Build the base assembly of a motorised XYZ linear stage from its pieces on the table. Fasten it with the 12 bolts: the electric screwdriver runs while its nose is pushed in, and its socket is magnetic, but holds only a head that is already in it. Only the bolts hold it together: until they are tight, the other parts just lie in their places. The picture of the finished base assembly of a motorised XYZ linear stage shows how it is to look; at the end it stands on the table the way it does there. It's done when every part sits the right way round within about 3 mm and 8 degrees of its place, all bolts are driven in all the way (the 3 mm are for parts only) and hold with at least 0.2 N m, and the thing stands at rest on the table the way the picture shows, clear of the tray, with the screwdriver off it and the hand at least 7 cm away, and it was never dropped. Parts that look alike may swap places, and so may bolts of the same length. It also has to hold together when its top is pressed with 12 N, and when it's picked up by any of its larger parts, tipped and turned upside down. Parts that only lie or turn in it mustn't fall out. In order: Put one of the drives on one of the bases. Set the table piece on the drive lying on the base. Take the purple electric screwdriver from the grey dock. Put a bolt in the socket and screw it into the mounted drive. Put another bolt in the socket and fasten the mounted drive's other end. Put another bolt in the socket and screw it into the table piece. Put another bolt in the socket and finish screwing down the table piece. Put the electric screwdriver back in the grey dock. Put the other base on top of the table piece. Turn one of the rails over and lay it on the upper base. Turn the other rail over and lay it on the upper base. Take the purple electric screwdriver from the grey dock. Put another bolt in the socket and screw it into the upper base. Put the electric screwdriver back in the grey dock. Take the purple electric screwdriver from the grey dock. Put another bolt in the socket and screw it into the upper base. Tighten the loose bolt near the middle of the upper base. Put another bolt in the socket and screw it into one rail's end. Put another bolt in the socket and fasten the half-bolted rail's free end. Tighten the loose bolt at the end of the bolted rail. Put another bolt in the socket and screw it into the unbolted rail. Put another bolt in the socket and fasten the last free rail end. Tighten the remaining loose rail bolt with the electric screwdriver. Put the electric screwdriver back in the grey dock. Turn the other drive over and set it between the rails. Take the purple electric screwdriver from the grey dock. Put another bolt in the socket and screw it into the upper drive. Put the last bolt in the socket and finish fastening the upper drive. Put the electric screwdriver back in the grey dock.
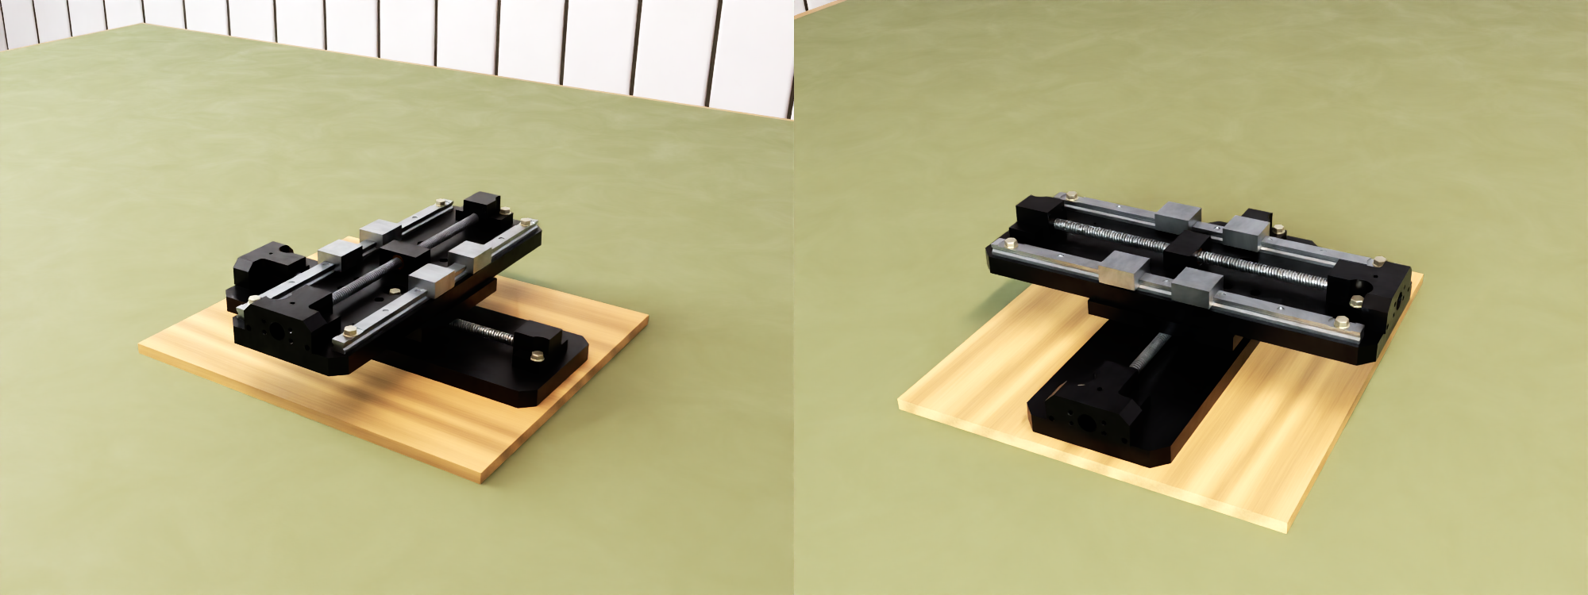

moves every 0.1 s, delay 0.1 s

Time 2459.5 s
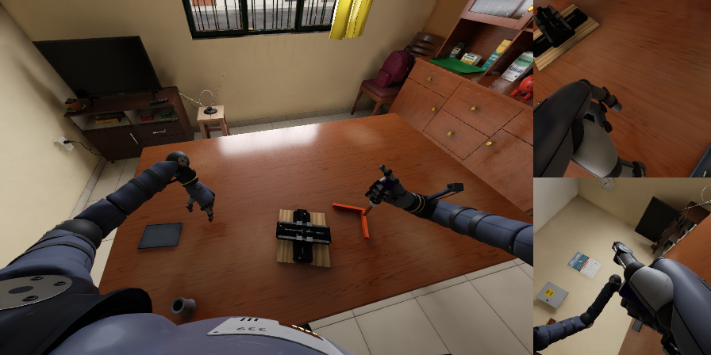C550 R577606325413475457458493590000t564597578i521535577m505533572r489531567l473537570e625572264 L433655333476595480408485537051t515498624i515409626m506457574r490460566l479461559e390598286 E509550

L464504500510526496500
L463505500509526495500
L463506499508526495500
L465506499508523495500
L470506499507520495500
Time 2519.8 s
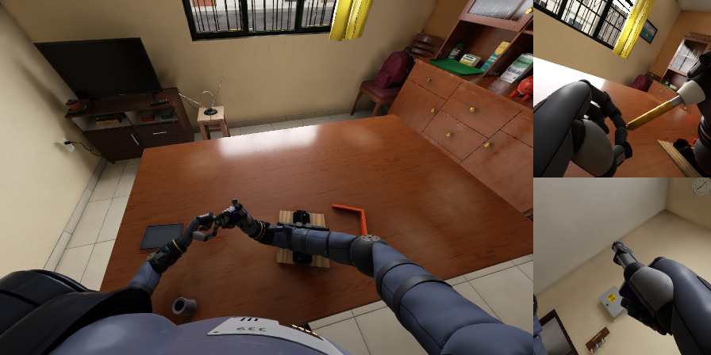C550 R465612301438452438467445577000t564596578i521535577m505533571r489531566l473537570e561611283 L454654321595526519508537407000t517459605i519447607m507455563r490457556l478458551e408621219 E509550

L500500501496507502500
L501499501495508502500
L501499500495509503500
Rl500500497 L500499501495509503500
L500499501495509503500
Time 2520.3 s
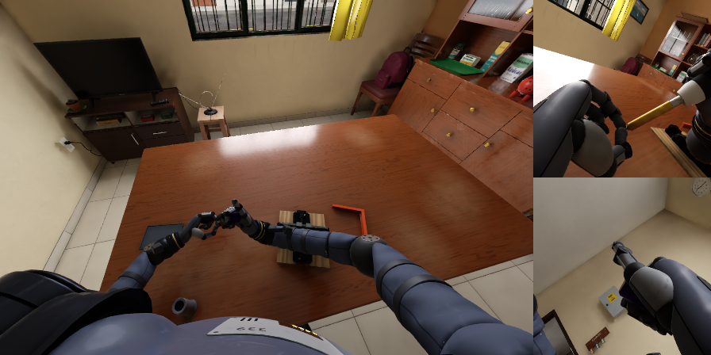C550 R465612301438452438467445577000t564596578i521535577m505533571r489531566l473537570e561611283 L455654321595529505496530405000t517459605i519447607m507455563r490457556l478458551e399618225 E509550

Rm500502494 L500499501495510503500t501495498i501505496
L500499501495510503500
L501499500495509503500
L500499500495509503500
L500499500495509503500
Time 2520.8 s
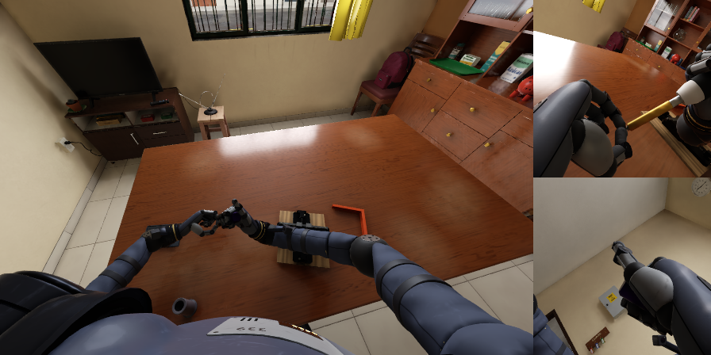C550 R465612301438452438467445577000t564596578i521535577m505533571r489531566l473536570e561611283 L455654320593534484476520405000t517459606i519447607m507455563r490457556l478458551e391614234 E509550

L501500500495509504500
L501499501495509504500
L501499501495509503500
L500499501495509503500
L500499501495509503500
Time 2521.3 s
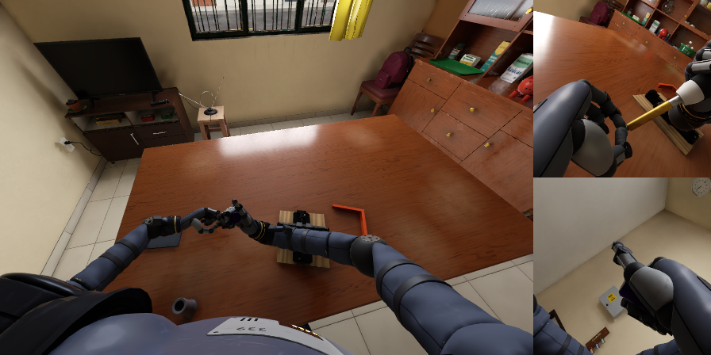C550 R465612301438452438467445577000t564596578i521535577m505533571r489531566l473536570e561611283 L455654320586537465460509409000t517459606i519447607m507455563r490457556l478458551e386610244 E509550

L501499501495510503500
L501500501495510503500
L501500501495509503500
L501500500495509503500
L501499500495509503500
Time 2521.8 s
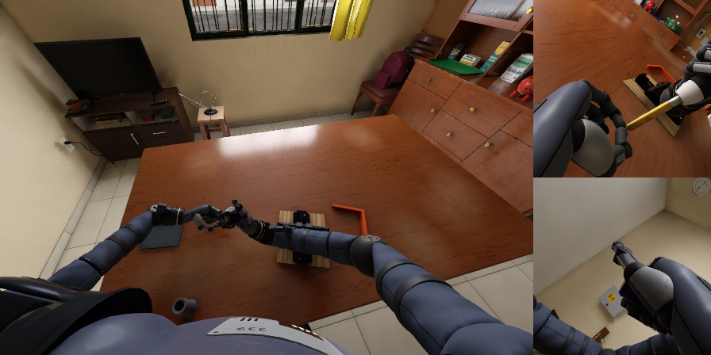C550 R465612301437452438467445577000t564596578i521535577m505533571r489531566l473536570e561611283 L454654320578537449445499416000t517459606i519447607m507455563r490457556l478458551e385608255 E509550

L500500500495509503500
L501500501495509503500
L501500501495509503500
L501500501495509503500
L501500500495510503500
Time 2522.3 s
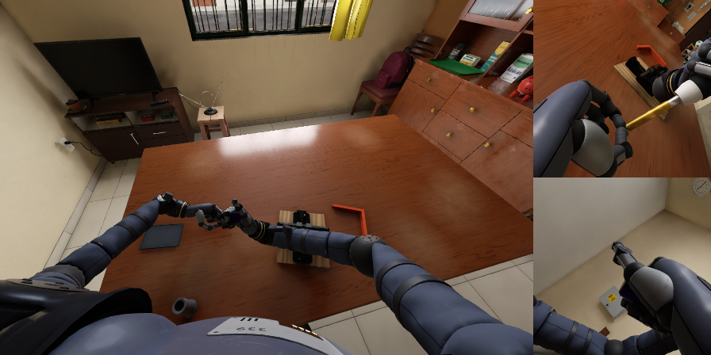C550 R465612301438452438467445577000t564596578i521535577m505533571r489530566l473536570e561611283 L454654319566535433433488427000t518459606i519447607m507455563r490457556l478458551e387608264 E509550

L501500500495510503500
L501500501495509503500
L501500501495509504500
L501500501495509504500
L501500501495509503500
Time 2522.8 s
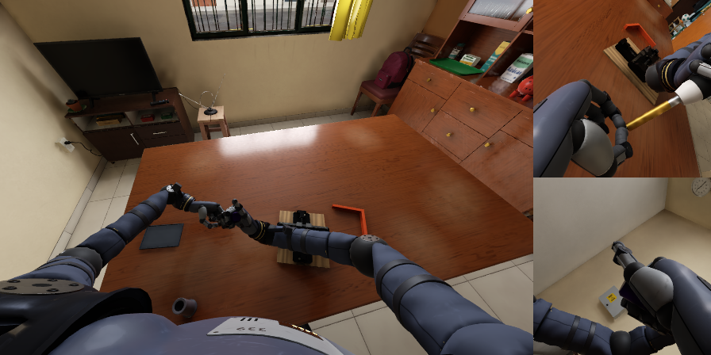C550 R465612301438452438467445577000t564596578i521535577m505533571r489530566l473536570e561611283 L454654319550531419421477443000t518459606i519447607m507455563r490457556l478458551e392608274 E509550

L501500501495509503500e509496520
L501499500495509503500i501505497
L500499500496507502500
hold
L500500500
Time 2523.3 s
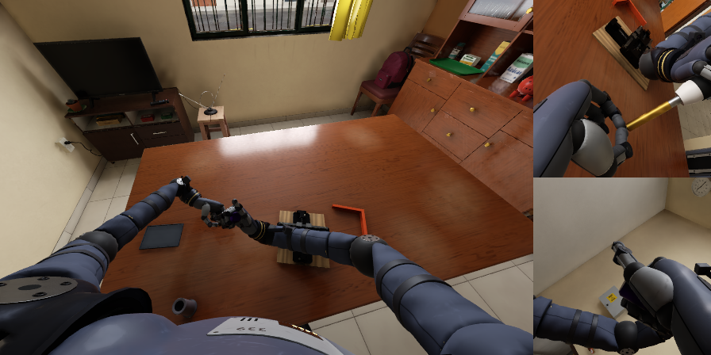C550 R465612301438452438467445577000t565596578i521535577m505533571r489530566l473536570e561611283 L454654319535525410415468458000t518460606i519447607m507455563r490457556l478458551e396607282 E509550

L499501500
L499503500
L498504501
L497505501
L497505502t500494496
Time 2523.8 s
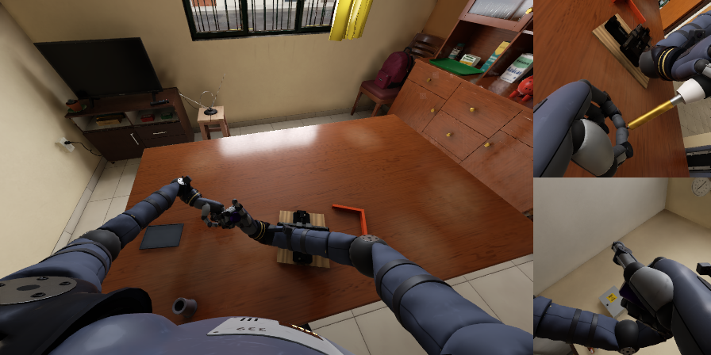C550 R465612301438452438467445577000t565596578i521535577m505533571r489530566l473536570e561611283 L453655319534525409415468459000t518460607i519447607m507455563r490457556l478458551e397607283 E509550

L498505502
R500499499500500500500 L498504502
L499503501i501504498
hold
L500499500
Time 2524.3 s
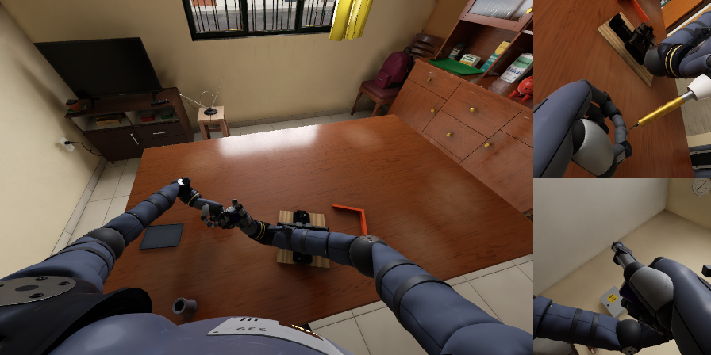C550 R465612301438451438467445577000t565596578i521535577m505533571r489530566l473536570e561611283 L452657320534525409415468459000t518458605i519448606m507455563r490457556l478458551e399607284 E509550

L500499500
hold
hold
hold
hold
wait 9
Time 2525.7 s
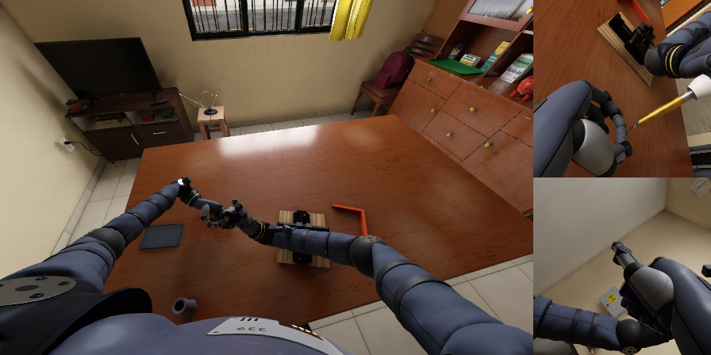C550 R465612301438451439467445577000t565596578i521535577m505533571r489530566l473536570e561611283 L452657320534525409415468459000t518458605i520448606m507455563r490457556l478458551e399607284 E509550

hold
hold
hold
hold
hold
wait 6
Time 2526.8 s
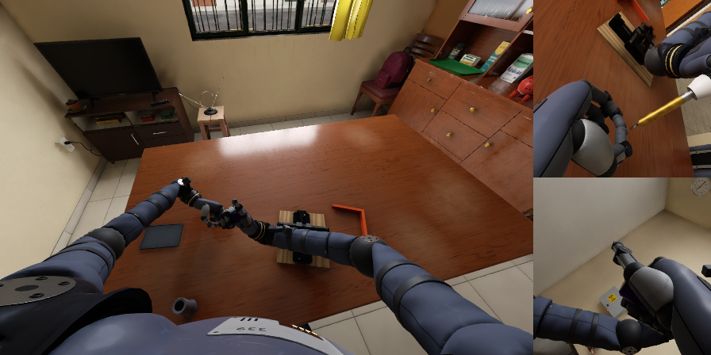C550 R465612301438451439467445577000t565596578i521535577m505533571r489530566l473536570e561611283 L452657320534525409415468459000t518458605i520448606m507455563r490457556l478458551e399607284 E509550

hold
hold
hold
hold
hold
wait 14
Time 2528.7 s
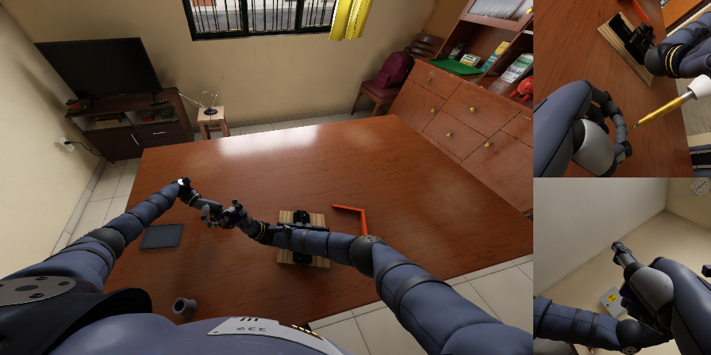C550 R465612301438451439467445577000t565596578i521535577m505533571r489530566l473536570e561611283 L452657320534525409415468459000t518458605i520448606m507455563r490457556l478458551e399607284 E509550

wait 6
R501498499 L501499500
R512487496500501499500 L506494503502497500500
R527475494499502498500 L514487505505494499500t500497498i500503499m500499499
R541480497498504495500 L527482502506492499500t500496498i500504499
R549493502496505492500 L540479497507491500500t501495498
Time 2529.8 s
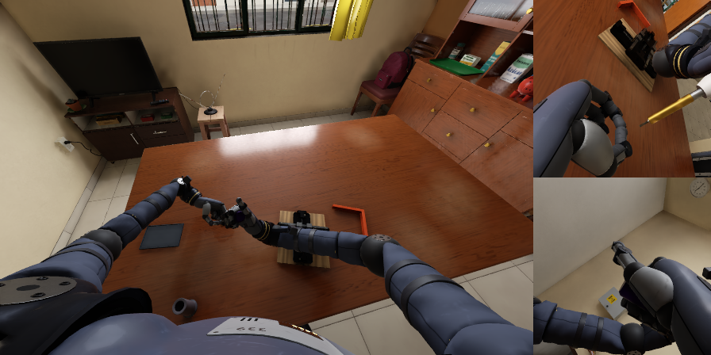C550 R469609300437452439467446578000t565596578i521535577m505533571r489530566l473536570e571610283 L454656321537527411416469456000t518458605i520448606m507455563r490457556l478458551e398607283 E509550

R551501505495506491500 L547482494508490500500t501497498i501502499m500500502r500500501l501501501
R549502505494507491500e552482484 L548487495508489499500t500501499i500498500m500501504r500501504l501502505
R548502506494507491500 L549491495508489499500t500505500i499494501m499502510r500502508
R548502507494506492500 L550494495508489500500t500504501i499495501m499500508r500501505
R549501507494506492500 L551496496508489500500t500506501i499494501m500500504e508508495
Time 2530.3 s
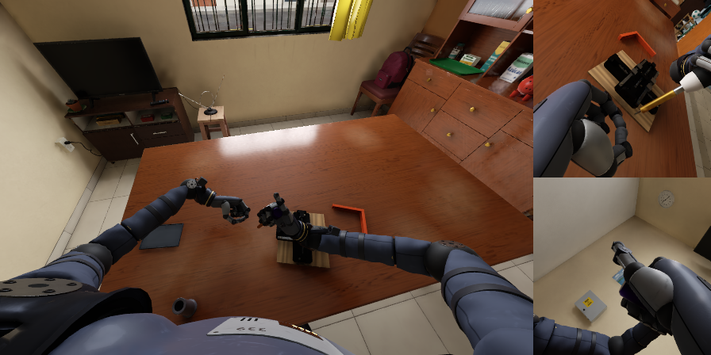C550 R493606302424457451469459586000t565596578i521535577m505533571r489530566l473536569e600600275 L476647320551538423425477439000t518459605i520448607m507455565r490458559l479460554e395610275 E509550

R549501506494506492500 L552498497508489500500m500500502r500500502l500500502
R549501506494507492500 L552500497508489501500m500500502
R548502506493507492500 L553502496508489502500t500502500i500499500r500500502
R548501506493506492500 L553504496509489502500t500501500m500500502r500500502l500500502
R548502506493506492500e524472477 L553507496509490502500r500501501
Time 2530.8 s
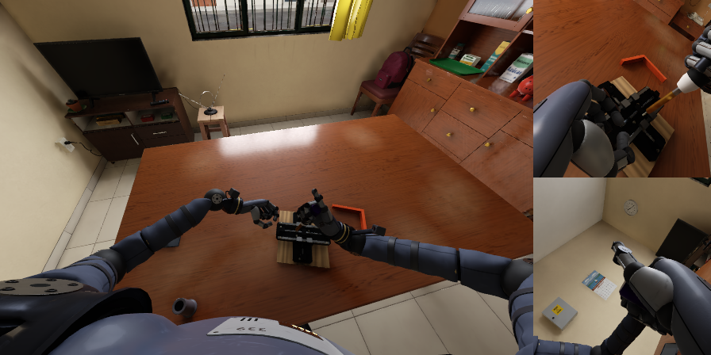C550 R521608307412466468476476594000t565596578i521535577m505533571r489530566l473536569e620588262 L507647319565550442440487421003t518466606i518440608m506456573r490459565l479460558e402616274 E509550

R545505506493506493500 L551509496508490502500r500501501l500501501
R540506506494506494500 L549510495508489502500
R525510503496503496500 L544512495507490503500
R509512500 L537512496506492503500
R500509500 L522513498504495502500
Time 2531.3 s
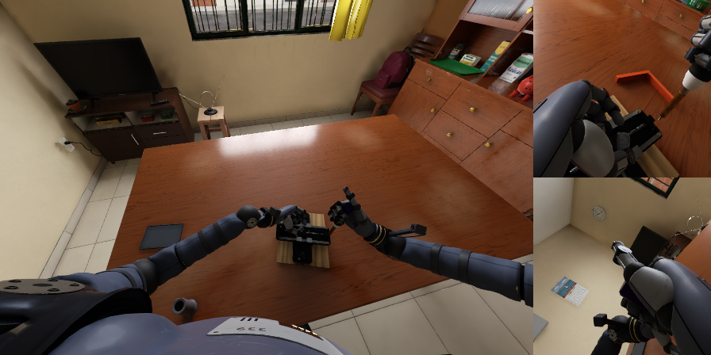C550 R542611310406473481483489598000t565596578i521535577m505533571r489531566l473536569e629577251 L532651318571558461454497411003t517466606i518440608m506456574r490460566l479461559e421626270 E509550

L508513499
L500509499
R498499499500500499500
hold
hold
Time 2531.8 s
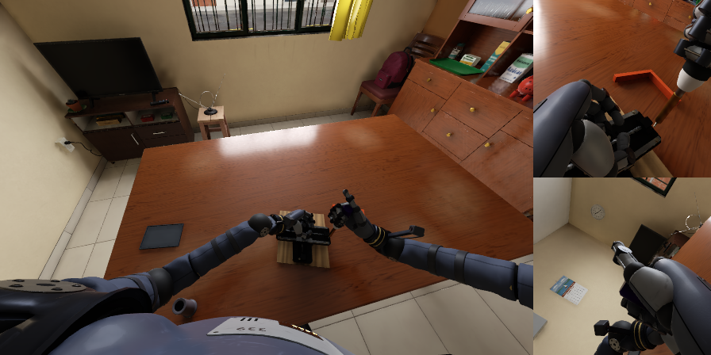C550 R543614310406473481483490598000t565596578i521535577m505533571r489531566l473536569e628578252 L540656317572561468459500409003t517466606i518440608m506456574r490460566l479461559e428629267 E509550

hold
L500500500
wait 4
R500500500
hold
hold
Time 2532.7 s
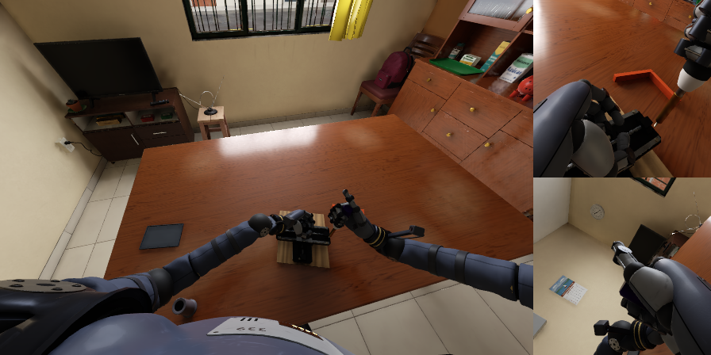C550 R543614310406473481483490598000t565596578i521535577m505533571r489531566l473536569e628578252 L540657317572561468459500409003t518466606i518440608m506456574r490460566l479461559e428629267 E509550

hold
hold
hold
hold
hold
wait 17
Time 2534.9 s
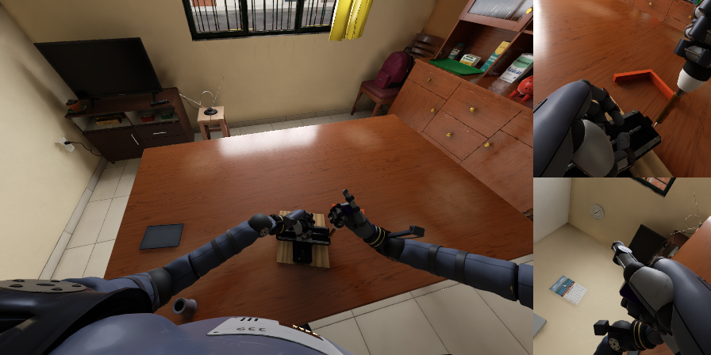C550 R543614310406473481483490598000t565596578i521535577m505533571r489531566l473536569e628578252 L540657317572561468459500409003t518466606i518440608m506456574r490460566l479461559e428629267 E509550

hold
hold
hold
hold
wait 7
R500501500
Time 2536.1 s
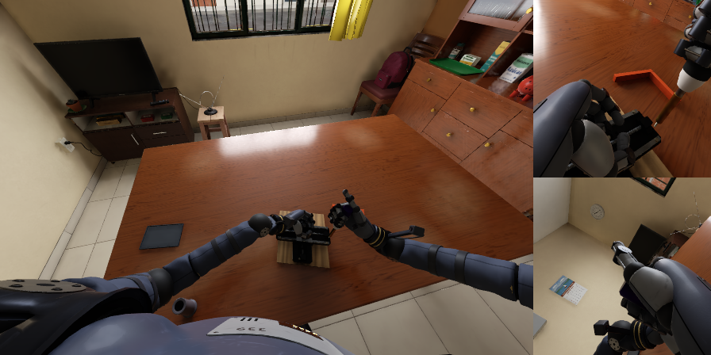C550 R543614310406473481483490598000t565596578i521535577m505533571r489531566l473536569e628578252 L540657317572561468459500409003t517466606i518440608m506456574r490460566l479461559e428629267 E509550

R500504501
R500505501
hold
hold
hold
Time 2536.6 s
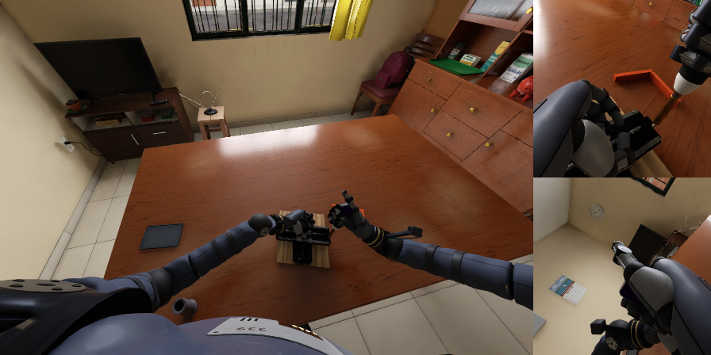C550 R543615311406473481483490598000t565596578i521535577m505533571r489531566l473536569e628579253 L540657317572561468459500409003t517466606i518440608m506456574r490460566l479461559e428629267 E509550

hold
hold
hold
hold
hold
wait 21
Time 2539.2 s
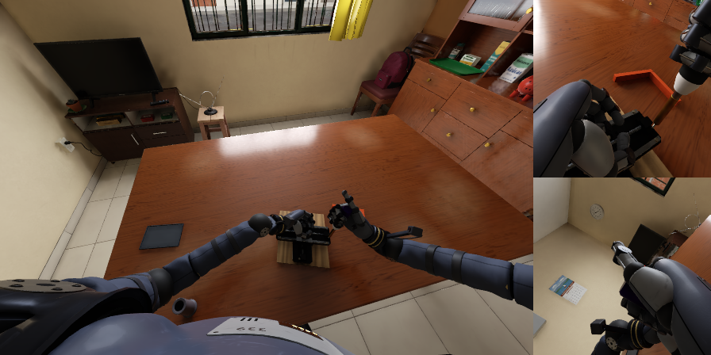C550 R543615311406473481483490598000t565596578i521535577m505533571r489530566l473536569e628579253 L540657317572561468459500409003t517466606i518440608m506456574r490460566l479461559e428629267 E509550

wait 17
R500500500
R500501500
R500502499
R500502499
hold
R499501499
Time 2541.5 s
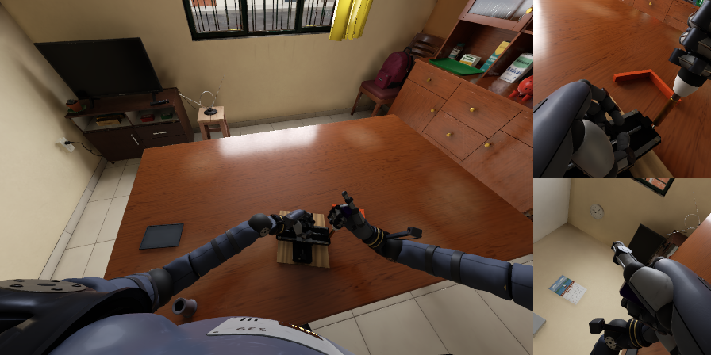C550 R543616311406473481483490598000t565596578i521535577m505533571r489530566l473536569e628580253 L540657317572561468459500409003t517466606i518440608m506456574r490460566l479461559e428629267 E509550

hold
R500501499
R501501499
R502501500
R502501501l500500497
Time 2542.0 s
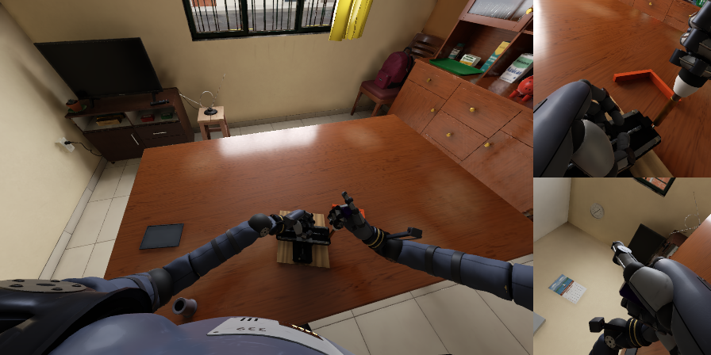C550 R543616310405474480483490598000t565596578i521535577m505533571r489531566l473536569e628580253 L540657317572561468459500409003t517466606i518440608m506456574r490460566l479461559e428629267 E509550

R501501502
R500501502
hold
R499501501
R499501500
R500502499
Rr500501495
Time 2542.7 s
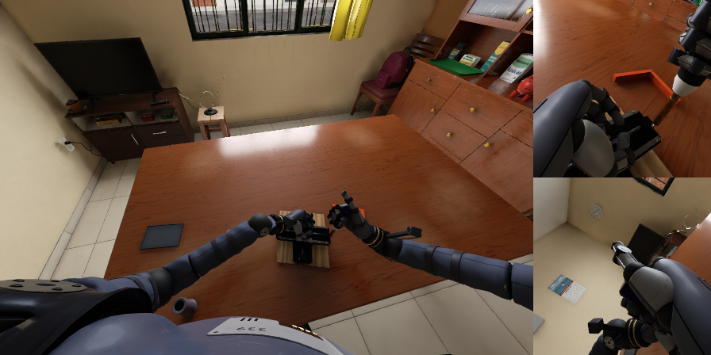C550 R543617311405474481483490598000t565596578i521535577m505533571r489530566l473536569e628580253 L540657317572561468459500409003t517466606i518440608m506456574r490460566l479461559e428629267 E509550

R501502499
hold
hold
Ri500500495
Rm500502494
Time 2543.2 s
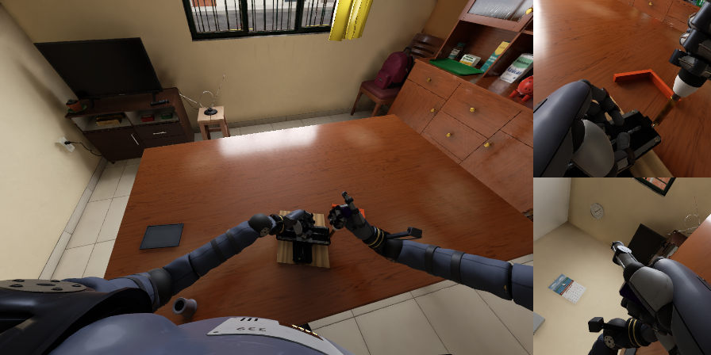C550 R543617311405474480483490598000t565596578i521535577m505533571r489530565l473536569e628580253 L540657317572561468459500409003t517466606i518440608m506456574r490460566l479461559e428629267 E509550

hold
R501500500
R501497500
R501496500
L500500500
hold
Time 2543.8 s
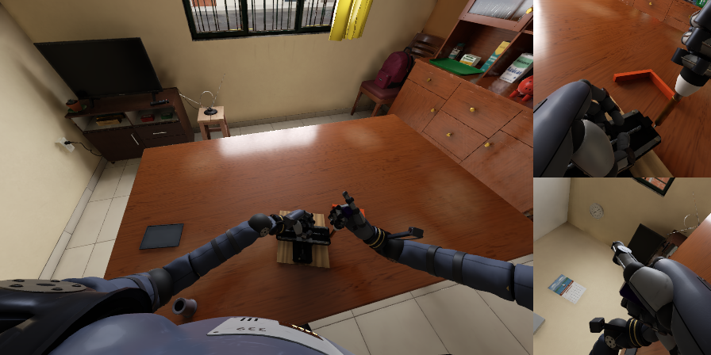C550 R544616310405474481483490598000t565596578i521535576m505532571r489530565l473536569e628579252 L540657317572561468459500409003t517466606i518440608m506456574r490460566l479461559e428629267 E509550

hold
hold
R500499500
hold
Rr500502495
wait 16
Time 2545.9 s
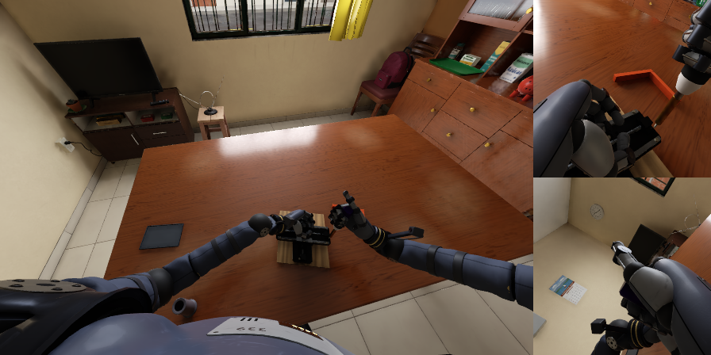C550 R544615311406473481483490598000t565596578i521535576m505532571r489530565l473536569e628579252 L540657317572561468459500409003t517466606i518440608m506456574r490460566l479461559e428629267 E509550

hold
hold
hold
hold
hold
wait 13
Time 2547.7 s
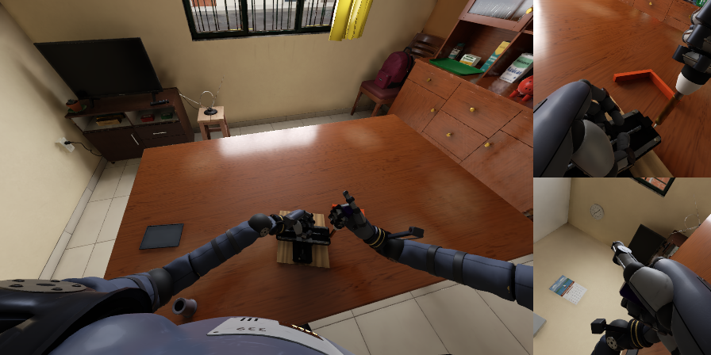C550 R544615311406473481483490598000t565596578i521535576m505532571r489530565l473536569e628579252 L540657317572561468459500409003t518466606i518440608m506456574r490460566l479461559e428629267 E509550

R498501501
R497502501
R498502501
hold
R500500500
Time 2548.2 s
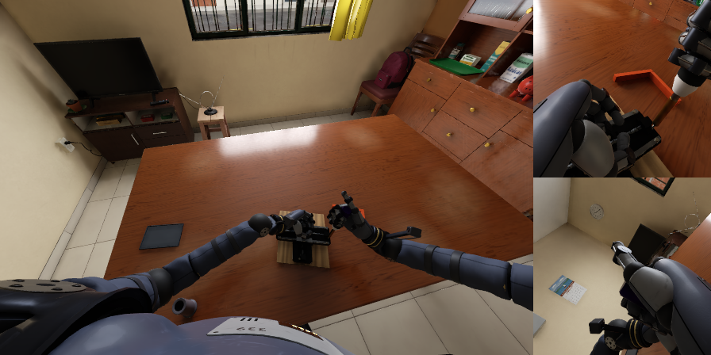C550 R543616311406473481483490598000t565596578i521535576m505532571r489530565l473536569e627580253 L540657317572561468459500409003t517466606i518440608m506456574r490460566l479461559e428629267 E509550

R500501499
R499501500
R499500501
hold
R499499501l500500497
